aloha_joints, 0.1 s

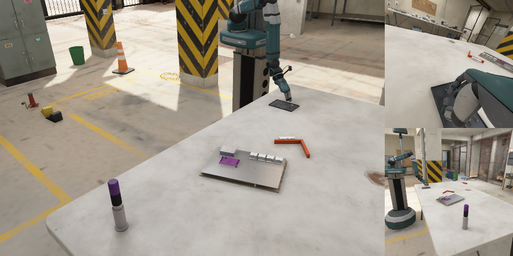R joints -73 62 110 -34 34, 188 532 29, -28 25 -93, 69 73 -1, 1, tips 17 35 106, 18 59 108, 7 43 74. Torso joints 716. Base. Camera 1726 1502 815, -56 -68 -48, -76 65 -4
[-1.277, 1.088, 1.916, -0.595, 0.593, 0.02, 0.017, 0.035, 0.106, 0.018, 0.059, 0.108, 0.007, 0.043, 0.074, 0.716, 0.000, 0.000, 0.000]

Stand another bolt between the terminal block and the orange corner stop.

[-1.274, 1.096, 1.914, -0.602, 0.592, 0.01, 0.017, 0.036, 0.107, 0.019, 0.058, 0.108, 0.007, 0.043, 0.073, 0.716, 0.000, 0.000, 0.001]
